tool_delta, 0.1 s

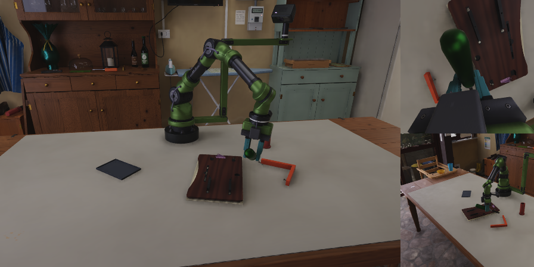R 180 411 852, -10 99 3, -92 -11 37, 33. Camera 507, 0 36 93, 100 0 0

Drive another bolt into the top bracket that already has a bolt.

R501494505497499513467
